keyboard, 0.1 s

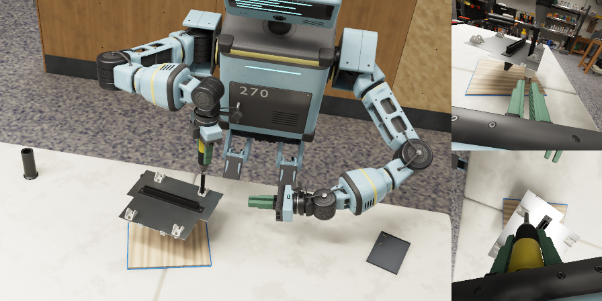R 11 1014 1304, 0 100 0, 43 0 -90, 35. L 162 1153 1277, -97 16 16, 16 -1 99, 9. Base. Camera 1291, 4 60 80, 100 -7 0

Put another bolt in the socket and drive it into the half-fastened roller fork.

R> f2 x10
